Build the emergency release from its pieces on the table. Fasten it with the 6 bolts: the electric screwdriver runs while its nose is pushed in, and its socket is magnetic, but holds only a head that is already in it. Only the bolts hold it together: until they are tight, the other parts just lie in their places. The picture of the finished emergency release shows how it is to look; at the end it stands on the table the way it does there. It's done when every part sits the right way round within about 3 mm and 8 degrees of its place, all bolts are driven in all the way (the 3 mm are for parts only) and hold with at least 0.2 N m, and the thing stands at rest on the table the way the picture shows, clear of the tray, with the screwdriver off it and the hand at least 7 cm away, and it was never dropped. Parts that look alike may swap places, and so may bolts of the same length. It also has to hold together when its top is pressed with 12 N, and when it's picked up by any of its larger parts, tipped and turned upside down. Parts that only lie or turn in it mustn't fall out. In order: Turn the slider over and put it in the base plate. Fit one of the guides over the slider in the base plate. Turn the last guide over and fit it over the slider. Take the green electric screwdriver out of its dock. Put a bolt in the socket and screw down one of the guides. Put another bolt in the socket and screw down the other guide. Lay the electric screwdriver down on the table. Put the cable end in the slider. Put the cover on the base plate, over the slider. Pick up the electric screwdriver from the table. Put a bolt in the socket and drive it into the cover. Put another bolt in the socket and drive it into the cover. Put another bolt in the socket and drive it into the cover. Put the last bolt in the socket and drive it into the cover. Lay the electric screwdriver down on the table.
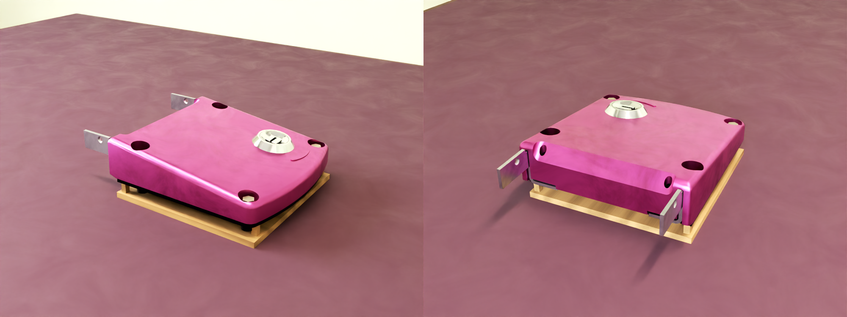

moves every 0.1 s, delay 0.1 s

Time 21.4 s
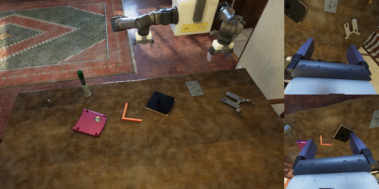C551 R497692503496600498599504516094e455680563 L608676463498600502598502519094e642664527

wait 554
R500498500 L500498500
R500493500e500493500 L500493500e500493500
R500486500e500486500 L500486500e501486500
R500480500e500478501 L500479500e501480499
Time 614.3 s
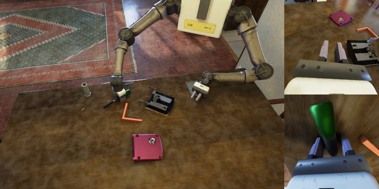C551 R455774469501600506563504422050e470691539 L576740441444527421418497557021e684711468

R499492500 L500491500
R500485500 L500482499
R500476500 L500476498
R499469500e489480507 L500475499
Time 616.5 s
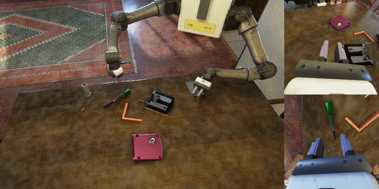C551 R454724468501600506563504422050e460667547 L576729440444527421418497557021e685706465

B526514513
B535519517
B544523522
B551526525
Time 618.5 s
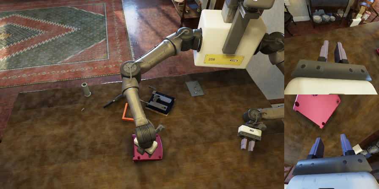C551 R498724347499600506581504442050e483667423 L623729351467527409406497533021e722706404

hold
hold
hold
hold
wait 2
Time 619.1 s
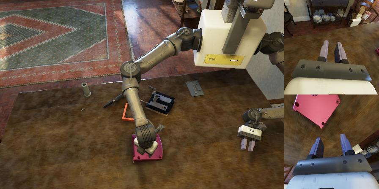C551 R498724346499600506581504442050e483667423 L623729351467527409406497533021e722706404

hold
R500504500 L500504500
R500511500e500511500 L500511500e500511500
R500519500e500520500 L500519500e500520500
R500525501e500526500 L500525501e501526499
R500527500e500529500 L500527500e501529499
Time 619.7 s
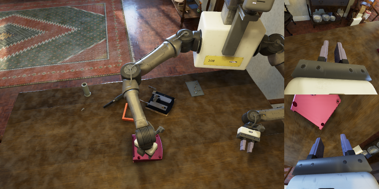C551 R498728346499600506581504442050e483671423 L623734351467527409406497533021e722710405

R500531500e500532500 L500531500e500533499
R500534500e500534500 L500534500e501536498
R500534500e499533500 L501534500e502536497
R500531500e498531500 L501530500e502535495
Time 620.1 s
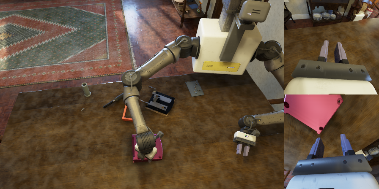C551 R498741346499600506581504442050e483684423 L623746351467527409406497533021e721722406

R500525500e498526500 L500526500e503531493
R500519500e497520499 L500520500e503526492
R500512500 L500513500e503519492
Le503511493
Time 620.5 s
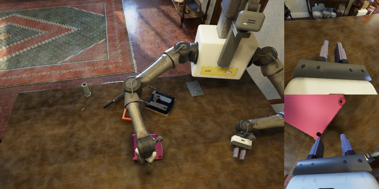C551 R498752346499600506581504442050e483695423 L623757351467527409406497533021e721733406

Re499499499
R500499499
hold
hold
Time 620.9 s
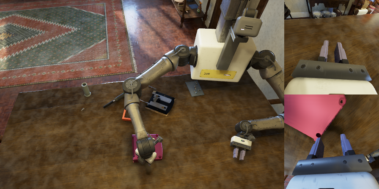C551 R498753346499600505581504442050e483696423 L623758351467527409406497533021e722735405

hold
hold
hold
hold
hold
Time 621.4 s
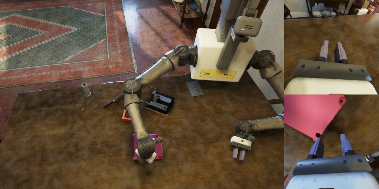C551 R498753346499600506581504442050e483697423 L623759351467527409406497533021e722735405

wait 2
R498501502500501500500
R494501505500502500487
R485500513500506500500
R475500521500509500500
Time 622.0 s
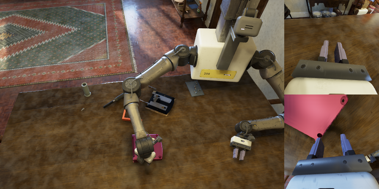C551 R496754349500600505579504439050e481697426 L623759351467527409406497533021e722735405

R467501528500512501500
R464501532500514501500
R461502535500516500500
R459502536500516500500
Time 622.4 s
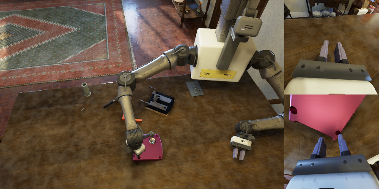C551 R481754362500600505565504424037e472696440 L623759351467527409406497533021e722735405

R460502536500517501500
R462502536500517501500
R462502536500516500500
R460501536500516500500
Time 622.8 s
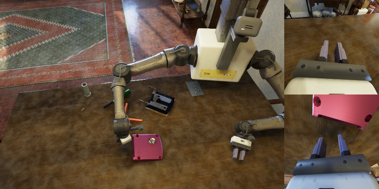C551 R467755376500600505548504412037e467695452 L623759351467527409406497533021e722735405

R459501535500517501500
R459502535500517501500
R460502534500516501500
R462503533500515501500
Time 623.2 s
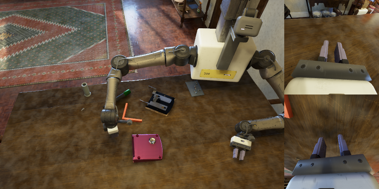C551 R451755391500600505525504403037e464692466 L623759351467527409406497533021e722735405

R462503534500515500500
R460503537500516500500
R459502538500517501500
R459502536500517501500
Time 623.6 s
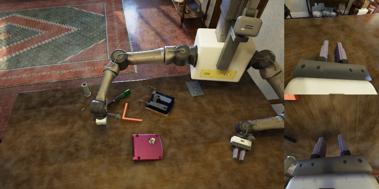C551 R435756406501600504503504400037e462690477 L623759351467527409406497533021e722735405

R458503536500516501500
R458503535500516501500
R458502536500516501500
R458502536500516501500
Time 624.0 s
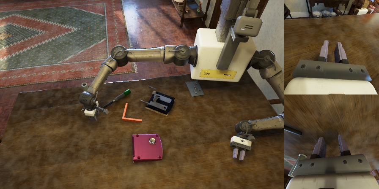C551 R416758424501600504476504403037e462688484 L623759351467527409406497533021e722735405

R459502536500517501500
R460502535500517501500
R463502533500515501500
R468505528500513501500
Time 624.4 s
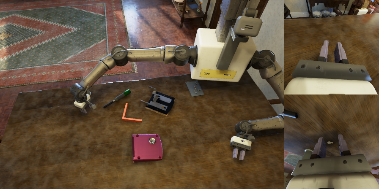C551 R402758437501600504456504410037e462689484 L623759351467527409406497533021e722735405

R476509520500510501500
R484513513500506501500
R493511506
R498507502501501500500
